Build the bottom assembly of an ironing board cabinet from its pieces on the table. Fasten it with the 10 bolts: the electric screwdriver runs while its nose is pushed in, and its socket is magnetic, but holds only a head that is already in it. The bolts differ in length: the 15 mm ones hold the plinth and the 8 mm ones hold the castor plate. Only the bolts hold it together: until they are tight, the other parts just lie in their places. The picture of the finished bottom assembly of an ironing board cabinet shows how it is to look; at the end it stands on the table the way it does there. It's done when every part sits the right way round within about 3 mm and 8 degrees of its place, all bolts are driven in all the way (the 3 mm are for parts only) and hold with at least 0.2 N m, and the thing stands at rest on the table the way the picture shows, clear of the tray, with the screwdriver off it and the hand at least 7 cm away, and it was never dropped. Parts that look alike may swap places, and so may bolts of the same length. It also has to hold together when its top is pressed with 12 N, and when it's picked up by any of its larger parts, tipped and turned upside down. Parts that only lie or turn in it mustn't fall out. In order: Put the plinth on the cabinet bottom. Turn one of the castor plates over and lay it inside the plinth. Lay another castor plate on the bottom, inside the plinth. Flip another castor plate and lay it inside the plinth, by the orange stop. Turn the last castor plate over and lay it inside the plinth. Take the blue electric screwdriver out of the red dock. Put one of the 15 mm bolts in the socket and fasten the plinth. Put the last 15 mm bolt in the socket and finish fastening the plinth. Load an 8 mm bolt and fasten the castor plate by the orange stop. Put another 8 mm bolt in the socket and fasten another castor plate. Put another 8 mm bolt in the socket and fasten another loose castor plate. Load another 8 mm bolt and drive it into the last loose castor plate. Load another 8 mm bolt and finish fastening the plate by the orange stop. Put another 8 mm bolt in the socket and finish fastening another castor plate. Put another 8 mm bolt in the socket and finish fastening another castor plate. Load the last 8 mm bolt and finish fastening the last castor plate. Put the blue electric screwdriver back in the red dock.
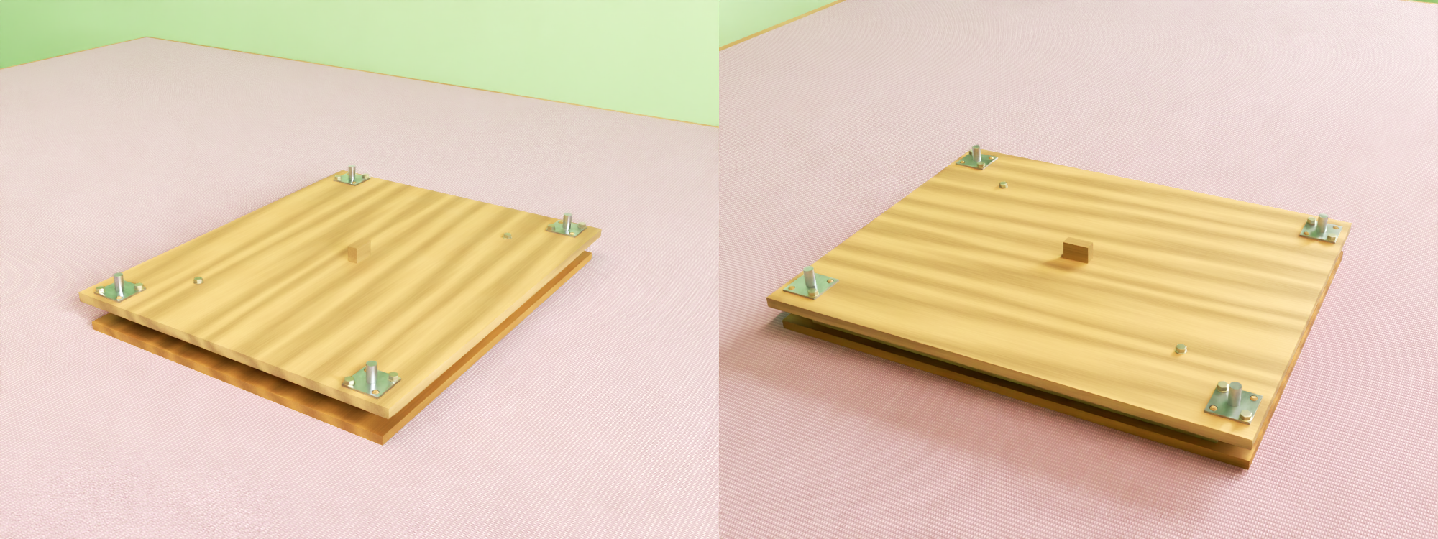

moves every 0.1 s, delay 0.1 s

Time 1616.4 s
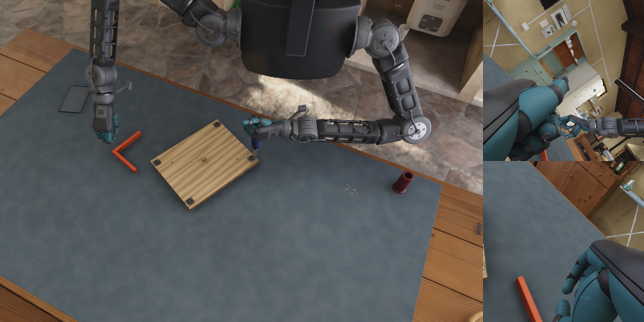C557 R387761444501600500490500400002t517534606i518560608m506543574r490540566e411641516 L497736448419493559558510581000t555400578i523467564m505470561r489472561e639746445

hold
hold
hold
hold
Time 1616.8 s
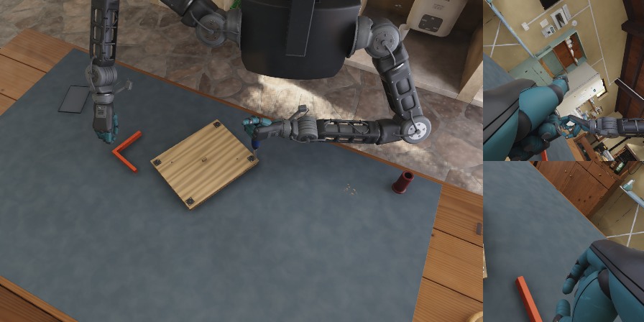C557 R387761444501600500490500400002t517534606i518560608m506543574r490540566e411641516 L497736448419493559558510581000t555400578i523467564m505470561r489472561e639746445

hold
hold
hold
hold
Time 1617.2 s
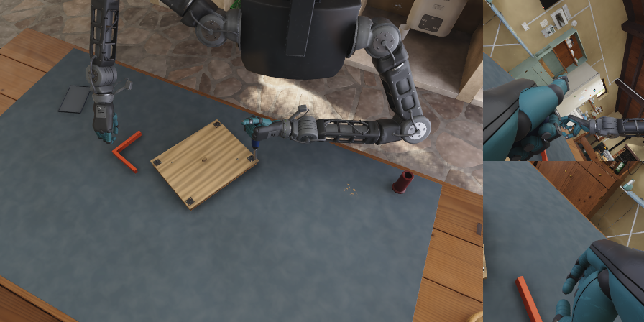C557 R387761444501600500490500400002t517534606i518560608m506543574r490540566e411641516 L497736448419493559558510581000t555400578i523467564m505470561r489472561e639746445

hold
hold
hold
hold
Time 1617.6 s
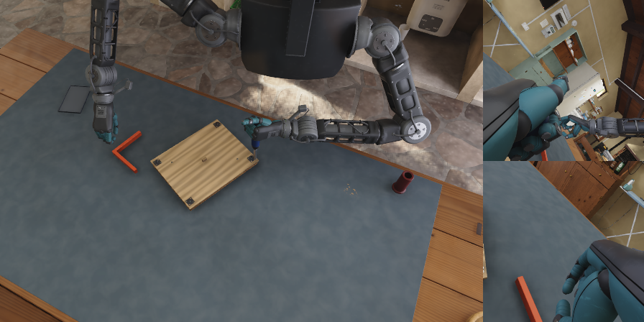C557 R387761444501600500490500400002t517534606i518560608m506543574r490540566e411641516 L497736448419493559558510581000t555400578i523467564m505470561r489472561e639746445

hold
hold
hold
hold
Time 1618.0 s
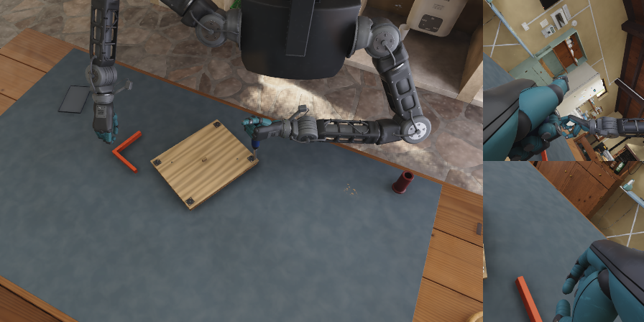C557 R387761444501600500490500400002t517534606i518560608m506543574r490540566e411641516 L497736448419493559558510581000t555400578i523467564m505470561r489472561e639746445

hold
hold
hold
hold
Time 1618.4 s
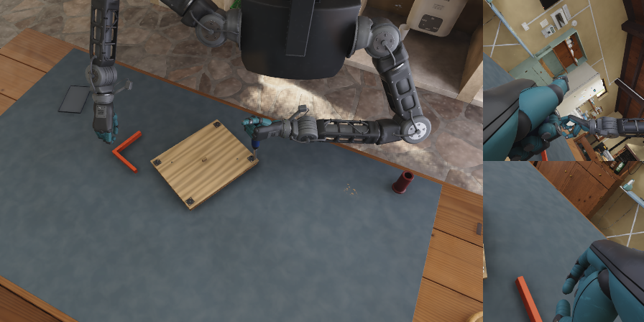C557 R387761444501600500490500400002t517534606i518560608m506543574r490540566e411641516 L497736448419493559558510581000t555400578i523467564m505470561r489472561e639746445

hold
hold
hold
hold
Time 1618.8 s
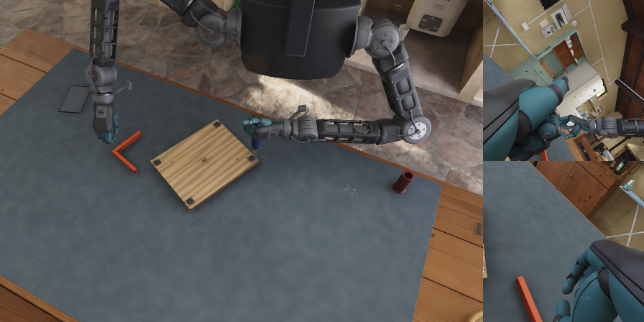C557 R387761444501600500490500400002t517534606i518560608m506543574r490540566e411641516 L497736448419493559558510581000t555400578i523467564m505470561r489472561e639746445

hold
hold
hold
hold
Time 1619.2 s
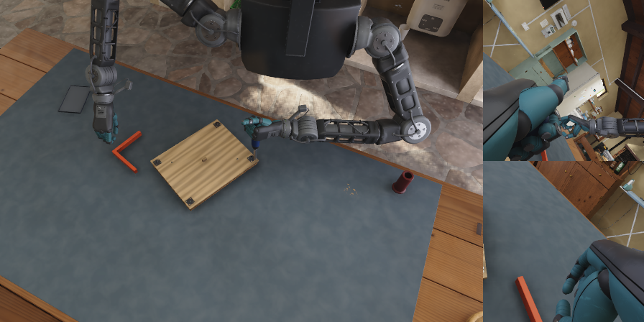C557 R387761444501600500490500400002t517534606i518560608m506543574r490540566e411641516 L497736448419493559558510581000t555400578i523467564m505470561r489472561e639746445

hold
hold
hold
hold
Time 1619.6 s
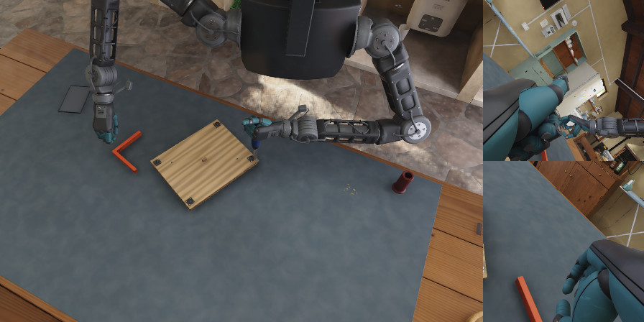C557 R387761444501600500490500400002t517534606i518560608m506543574r490540566e411641516 L497736448419493559558510581000t555400578i523467564m505470561r489472561e639746445

hold
hold
hold
hold
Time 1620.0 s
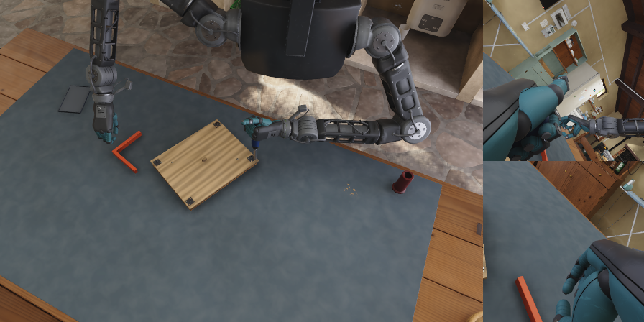C557 R387761444501600500490500400002t517534606i518560608m506543574r490540566e411641516 L497736448419493559558510581000t555400578i523467564m505470561r489472561e639746445

hold
hold
hold
hold
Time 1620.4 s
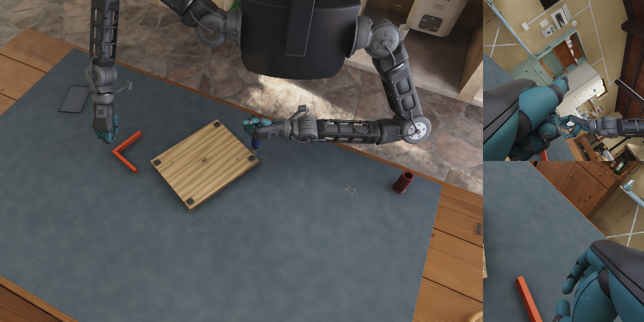C557 R387761444501600500490500400002t517534606i518560608m506543574r490540566e411641516 L497736448419493559558510581000t555400578i523467564m505470561r489472561e639746445

hold
hold
hold
hold
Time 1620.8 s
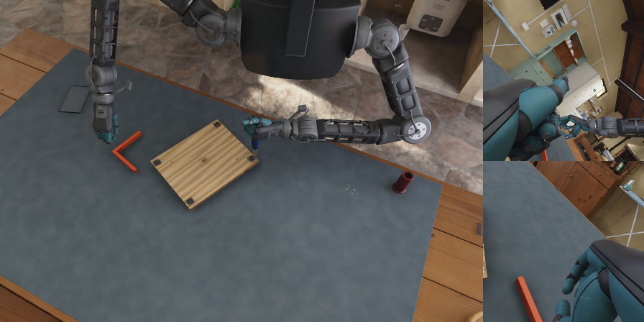C557 R387761444501600500490500400002t517534606i518560608m506543574r490540566e411641516 L497736448419493559558510581000t555400578i523467564m505470561r489472561e639746445

hold
hold
hold
hold
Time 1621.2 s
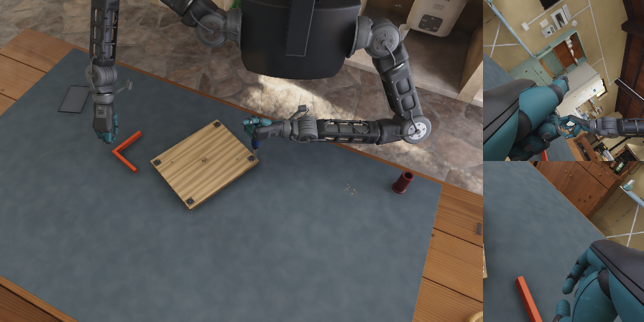C557 R387761444501600500490500400002t517534606i518560608m506543574r490540566e411641516 L497736448419493559558510581000t555400578i523467564m505470561r489472561e639746445

hold
hold
hold
hold
